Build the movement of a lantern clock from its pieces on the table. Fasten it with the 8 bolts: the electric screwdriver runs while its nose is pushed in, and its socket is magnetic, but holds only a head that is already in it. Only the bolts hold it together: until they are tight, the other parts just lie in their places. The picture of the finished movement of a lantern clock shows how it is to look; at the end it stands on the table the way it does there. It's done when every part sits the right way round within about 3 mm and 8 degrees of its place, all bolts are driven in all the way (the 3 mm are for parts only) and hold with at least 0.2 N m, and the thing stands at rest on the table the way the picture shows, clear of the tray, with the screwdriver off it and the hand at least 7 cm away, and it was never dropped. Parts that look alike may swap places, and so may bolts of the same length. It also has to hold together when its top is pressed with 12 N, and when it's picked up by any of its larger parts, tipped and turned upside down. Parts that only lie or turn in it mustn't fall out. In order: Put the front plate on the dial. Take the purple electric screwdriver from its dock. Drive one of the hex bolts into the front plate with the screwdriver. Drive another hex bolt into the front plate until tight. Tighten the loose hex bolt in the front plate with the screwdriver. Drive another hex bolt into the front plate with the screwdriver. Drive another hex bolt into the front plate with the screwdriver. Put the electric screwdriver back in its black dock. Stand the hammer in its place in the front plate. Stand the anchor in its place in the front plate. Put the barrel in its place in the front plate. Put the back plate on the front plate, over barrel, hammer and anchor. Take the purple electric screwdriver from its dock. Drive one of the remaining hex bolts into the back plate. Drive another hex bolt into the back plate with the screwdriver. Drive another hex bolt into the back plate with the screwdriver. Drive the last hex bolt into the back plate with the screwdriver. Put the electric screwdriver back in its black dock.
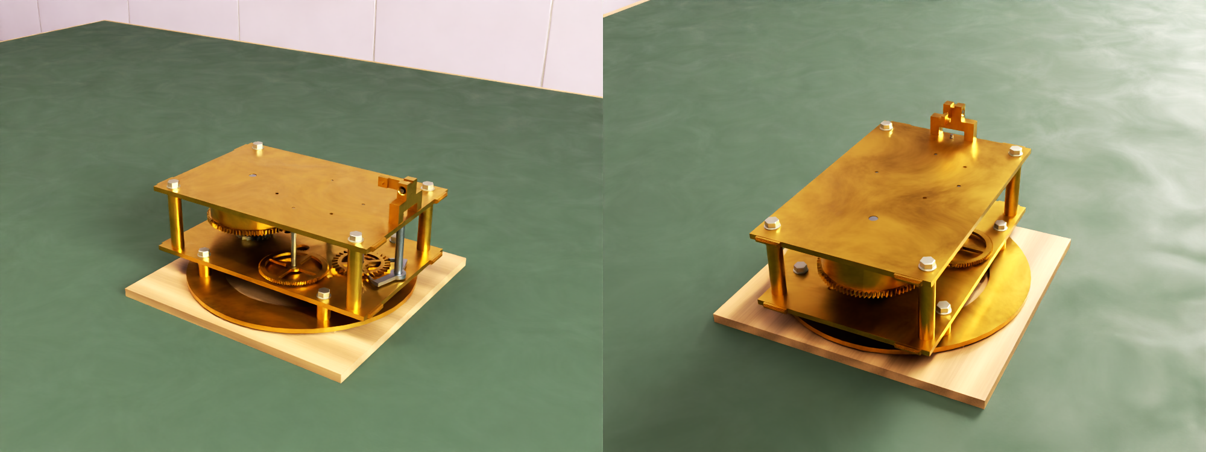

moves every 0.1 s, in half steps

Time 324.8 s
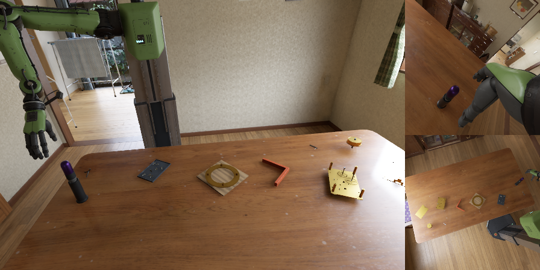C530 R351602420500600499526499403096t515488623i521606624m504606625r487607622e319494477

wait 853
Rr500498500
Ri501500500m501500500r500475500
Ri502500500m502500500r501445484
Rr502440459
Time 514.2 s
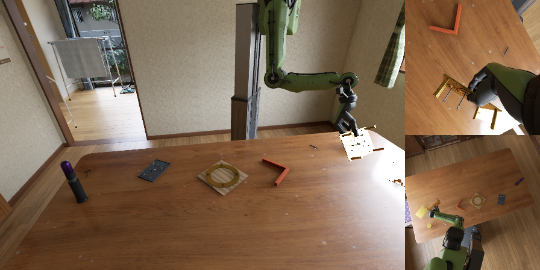C530 R648618433529556422473583549000t515538624i524554624m507554625r489543556e584574500

R482498492 B568495421
R484498496498504500500 B567495422
R494496500 B564495426
R500496502500498498500 B560496431
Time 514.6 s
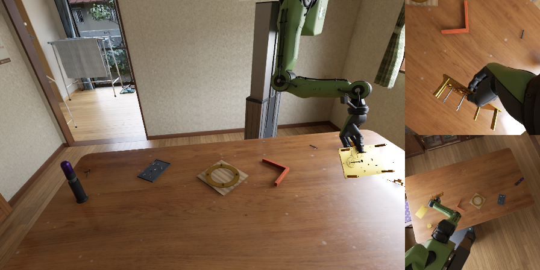C530 R636618406508555417485583554000t515539624i524554624m507554625r489543556e589574487

R511494501500496498500 B554497439
R519494501500494498500 B546497448
R525494502500492498500 B536498457
R530494503501490498500 B526499470
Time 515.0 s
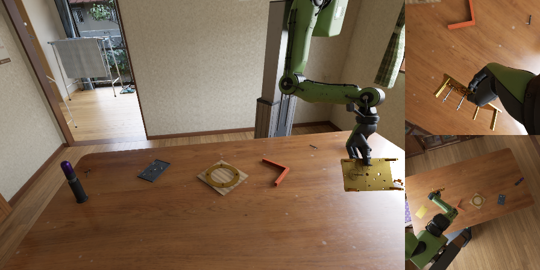C530 R632618391501556417492583556000t515539624i524554624m507554625r489543556e594574477

R540490502501488498500 B515499484
R546490503501488496500 B506499492
R536492503501490496500 B500499492
B499499483
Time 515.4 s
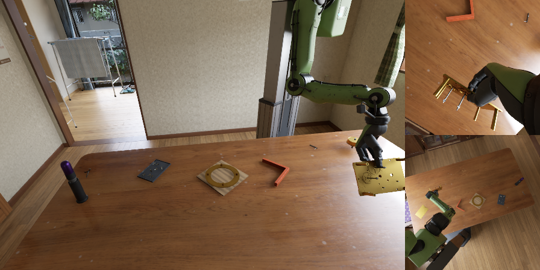C530 R638618388506558418491582557000t515539624i524554624m507554625r489543556e601574473

R486496503498502500500 B499499471
R468498502497506503500 B500499461
R459500502497510503500m499489494 B500499452
R462498506497510503500t500515494 B500499445
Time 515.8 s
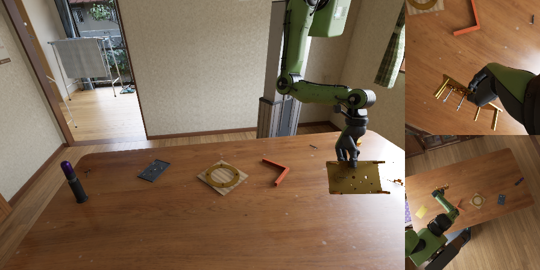C530 R614618389491557418499582557000t515539624i524554624m507554625r489543556e592574477

R467496508497508503500m498488494 B500499438
R470496510497508503500 B500499432
R471498509497508503500 B500499427
R473498509497506503500m501491496 B500499422
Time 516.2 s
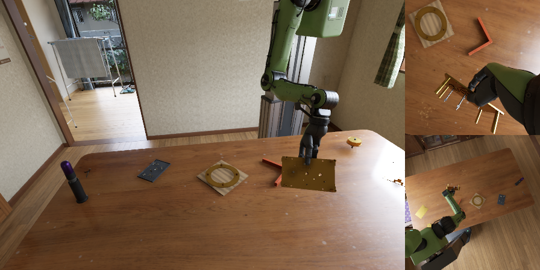C530 R580618398470555422512583554000t515539624i524554624m504553624r489543556e578574488

R478498510497506503500 B500499419
R484498510499504502500 B499499417
R490496509499504502500m499489494 B499499416
R494494508m498488493 B499499416
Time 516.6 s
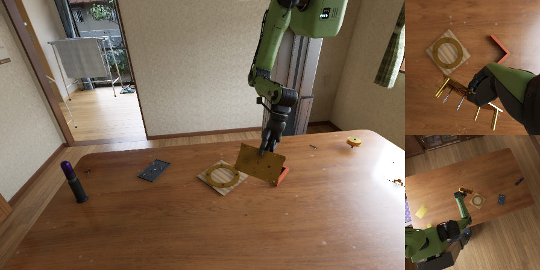C530 R545618416449554433525583549000t515539624i524554624m506554625r489543556e566573503

B499499418
R502496500m500490495 B499499421
R505496495500498500500m501491496 B500499425
R510496491500496500500 B500499431
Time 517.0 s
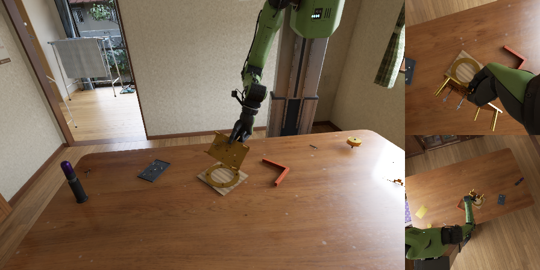C530 R521618438436555446535583543000t515539624i524554624m506554625r489543556e560573519

R513494486500494500500m499489494 B499499438
R516494481498494499500 B499499445
R517494479498494499500 B499499452
R517496477500492498500m501491495 B499499461
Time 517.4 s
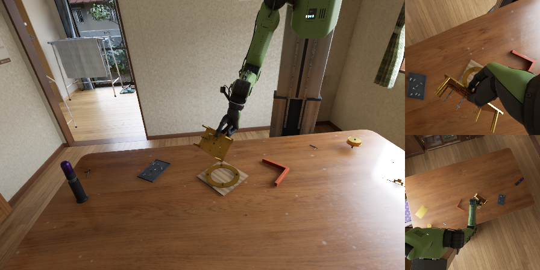C530 R510618451431556453541583538000t515539624i524554624m504553624r489543556e560574528

R518494473500492498500m501491496 B499499472
R521494468498490499500i498493497 B499499481
R523494467497490497500m500489495 B499499491
R521494468498490499500
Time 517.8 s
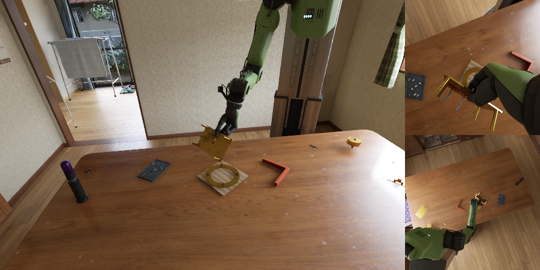C530 R511618450434557451543582538000t515539624i523554624m506554625r489543556e562574527

R518494475498492499500
R513496484500494498500m499488494
R508496492
R503496497m498488493
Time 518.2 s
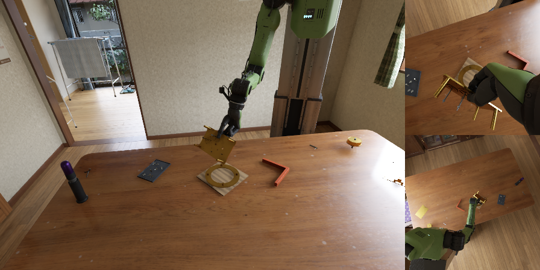C530 R513618446437558449543581540000t515539624i523554624m508554625r489543556e564574524

Rm497487493
Ri499494498
Rm500490495
Ri499493497m503494497
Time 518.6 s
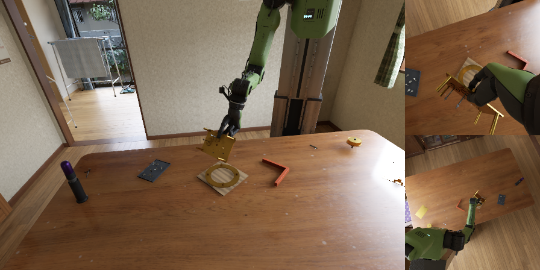C530 R513618446437558449543581540000t515539624i523555625m504552624r489543556e564574524

Rt499515494i499492497
R502496501m500490495 B500500500
Rt500514495i499494498m499488494
hold
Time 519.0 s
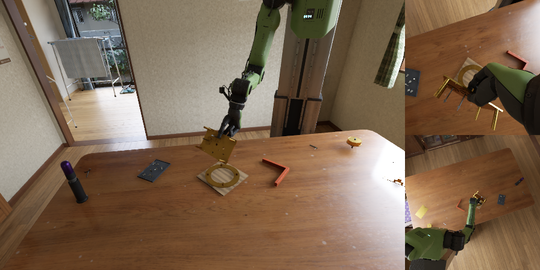C530 R513617446437558449543581540000t515539624i524554624m505554625r489543556e564574524

Rm500489494
hold
Rt500515494
hold
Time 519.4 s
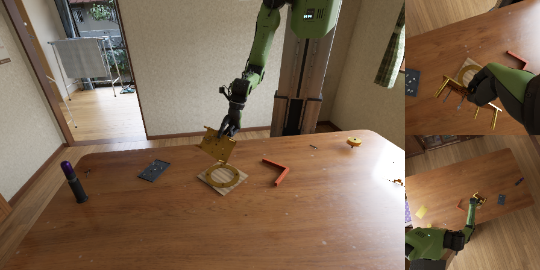C530 R513618446437558449543581540000t515538624i524554624m506554625r489543556e564574524

Rm499488494
hold
hold
Rm498488493
